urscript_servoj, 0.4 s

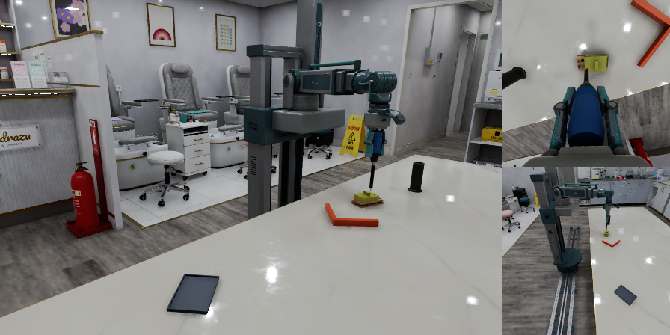R joints 24 91 29 29 0 -91 -5, 524 -208 179, 0 0 -100, -32 -95 0, 36. Torso joints 671. Base. Camera 1037 -1267 425, -70 66 -27, 69 73 0
servoj([0.4155, 1.5833, 0.029, 0.029, 0.0029, -1.5839, -0.0864])
rq_move(159)
set_torso([0.671])
set_base([0.000, 0.000, 0.0000])

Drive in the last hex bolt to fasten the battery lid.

servoj([0.4198, 1.5802, 0.029, 0.029, 0.0014, -1.5805, -0.0918])
rq_move(203)
